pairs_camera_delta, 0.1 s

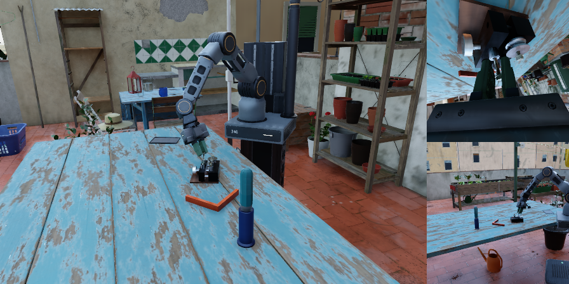R -45 39 1202, 38 92 -11, 86 -31 40, 13. Base. Camera 1277, -3 -95 -32

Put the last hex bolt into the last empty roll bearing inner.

position x=+0 y=+2 z=+1 rotation rx=+0.0 ry=+0.0 rz=+0.1 grip=-6 | base forward=+0 left=+0 turn_left=+0.0
